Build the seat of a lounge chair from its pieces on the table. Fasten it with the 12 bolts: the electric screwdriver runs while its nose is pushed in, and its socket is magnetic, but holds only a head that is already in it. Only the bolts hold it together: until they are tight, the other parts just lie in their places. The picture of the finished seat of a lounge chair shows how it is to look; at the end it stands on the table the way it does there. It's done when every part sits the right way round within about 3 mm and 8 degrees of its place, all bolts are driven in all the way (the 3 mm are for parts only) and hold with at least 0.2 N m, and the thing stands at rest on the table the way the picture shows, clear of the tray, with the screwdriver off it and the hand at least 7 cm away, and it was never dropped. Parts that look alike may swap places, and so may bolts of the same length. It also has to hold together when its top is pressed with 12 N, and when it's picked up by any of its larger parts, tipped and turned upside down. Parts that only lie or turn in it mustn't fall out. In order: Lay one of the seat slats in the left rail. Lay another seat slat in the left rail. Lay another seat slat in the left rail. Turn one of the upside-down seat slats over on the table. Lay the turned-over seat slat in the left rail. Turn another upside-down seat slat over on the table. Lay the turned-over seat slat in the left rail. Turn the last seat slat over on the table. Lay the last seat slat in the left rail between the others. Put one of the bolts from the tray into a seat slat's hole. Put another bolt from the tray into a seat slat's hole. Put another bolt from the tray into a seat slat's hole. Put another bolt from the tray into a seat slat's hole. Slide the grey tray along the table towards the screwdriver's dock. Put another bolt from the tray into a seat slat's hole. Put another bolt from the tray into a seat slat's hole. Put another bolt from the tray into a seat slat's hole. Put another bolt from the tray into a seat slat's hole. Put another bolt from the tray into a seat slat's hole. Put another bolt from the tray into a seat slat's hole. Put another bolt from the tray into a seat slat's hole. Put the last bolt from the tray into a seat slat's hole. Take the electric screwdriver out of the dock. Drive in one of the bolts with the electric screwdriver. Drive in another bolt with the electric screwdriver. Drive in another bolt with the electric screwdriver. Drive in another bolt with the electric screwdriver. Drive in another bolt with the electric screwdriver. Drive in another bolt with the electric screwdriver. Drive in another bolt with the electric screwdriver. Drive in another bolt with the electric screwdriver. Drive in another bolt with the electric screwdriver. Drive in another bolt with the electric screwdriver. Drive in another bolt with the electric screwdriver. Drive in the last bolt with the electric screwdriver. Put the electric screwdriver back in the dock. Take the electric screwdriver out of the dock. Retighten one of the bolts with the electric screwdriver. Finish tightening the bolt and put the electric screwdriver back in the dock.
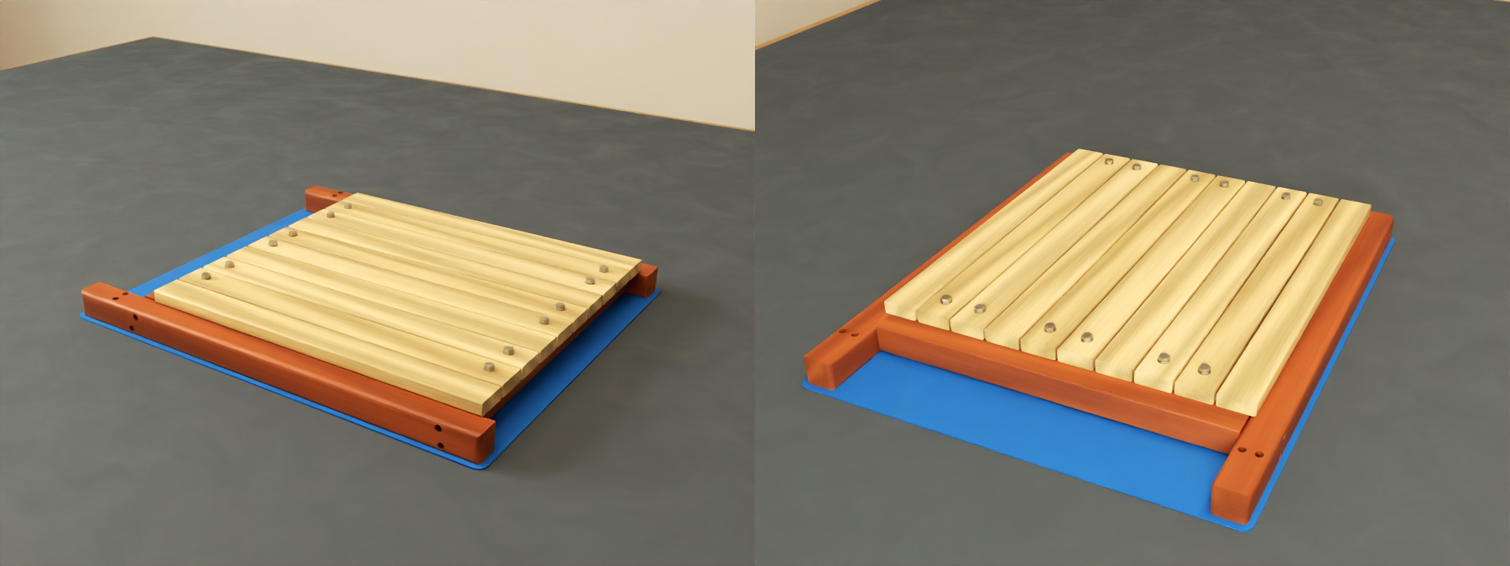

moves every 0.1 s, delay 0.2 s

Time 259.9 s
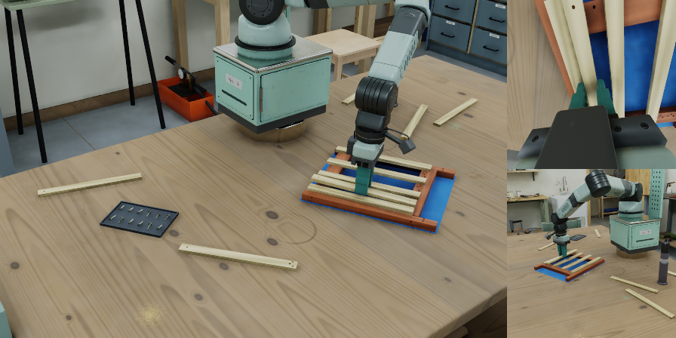C530 R561684548497600500542502591020e590579611

R500501500501500500500
hold
hold
hold
R500501500500500500515
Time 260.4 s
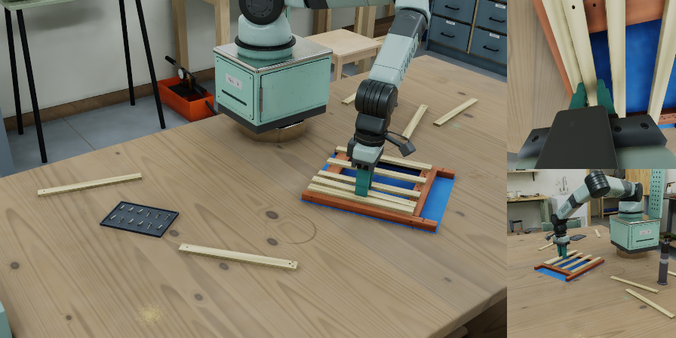C530 R561685548497600500542501591020e590580610

R500501500500500500506
hold
hold
hold
hold
hold
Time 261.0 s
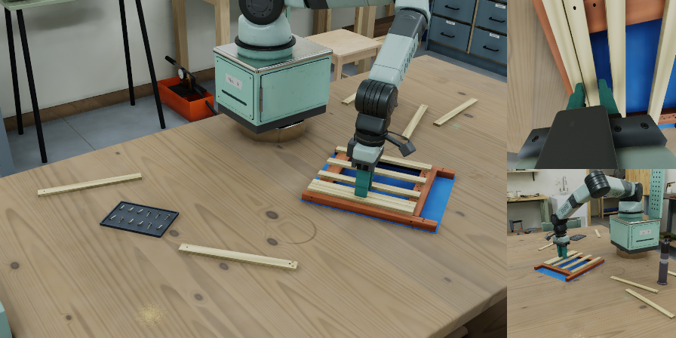C530 R561685548497600500542501591026e590580610

R500500500
R501498500500500500481
R506496498
R514495494500500499500
R524496489e501503502
R532497486500500498500
R533500486
R529501487
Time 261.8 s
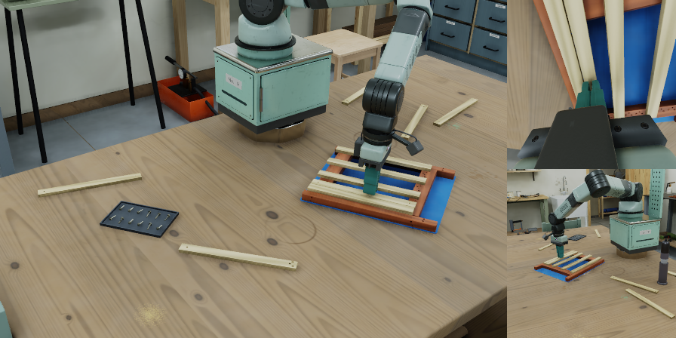C530 R567683546498600500542501591005e590580610

R520503491500500499500
R510505495e501508499
R503506498
R501505500
hold
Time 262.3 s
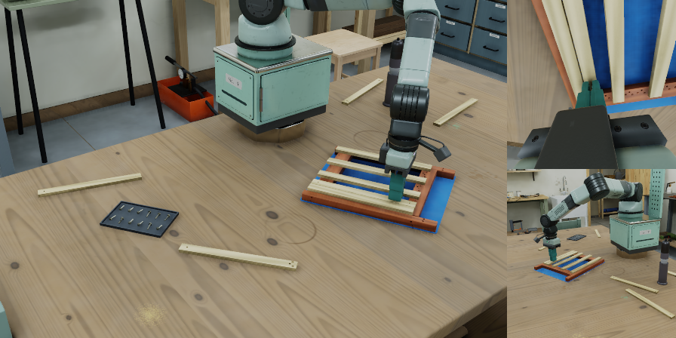C530 R579684540500600500542500591005e591584609

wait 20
R500500500
R500498501
R501494503500499500500
R503490506500498500500
R507487513500496500500
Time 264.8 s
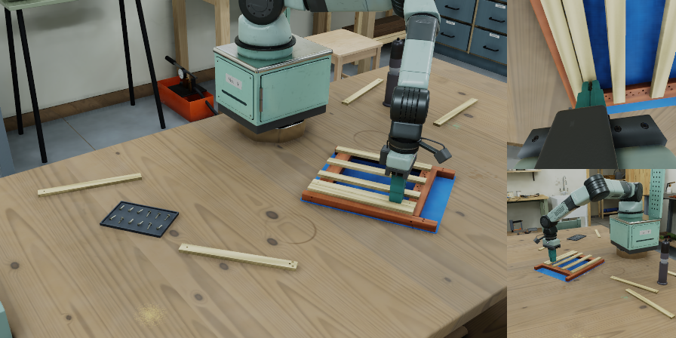C530 R579684540500600500542500591005e591584610

R511485521500494500540
R517485531500491500540
R520488539500489500540e506485538
R524491546500487500531
R526493548500487500500
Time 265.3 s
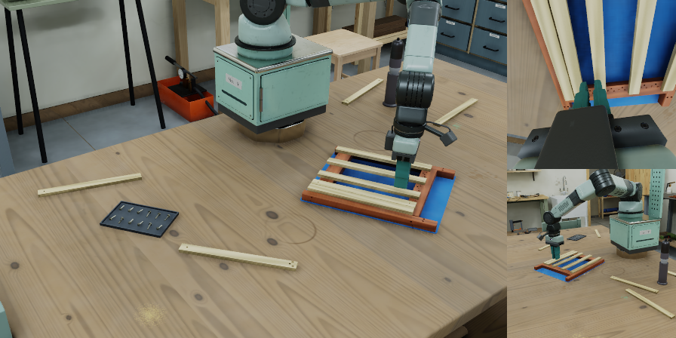C530 R585677550500600500532500595026e593576622

R526494549500488500500e502489545
R526494549501488500500
R525495547500488500500
R525497547500487500500e496493540
R526498547500487501500
